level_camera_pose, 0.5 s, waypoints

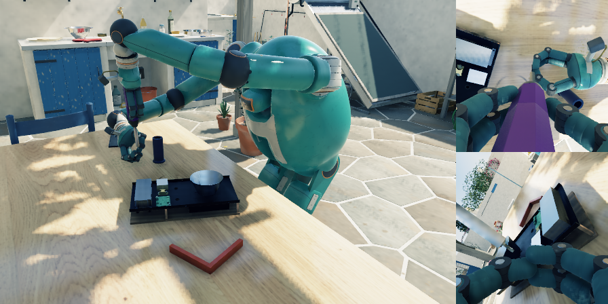R -284 480 1089, 51 22 -83, -56 82 -13, 0, tips 0 -5 128, 12 3 130, -12 3 130. L -280 320 1048, -5 97 25, -48 -24 84, 22, tips 0 19 145, 12 -21 146, -12 -19 146. Base. Camera 590, 1 39 92, 100 -1 0
R429620522551522417444582487000t500500500i500500500m500500500 L430580512495597525452476584022t500500500i500500500m500500500 B500500500

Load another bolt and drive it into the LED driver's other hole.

R426619528552522417445583488000t500501500i500501500m500499499 L431581507495597522452479585007t500485494i500515495m500511497
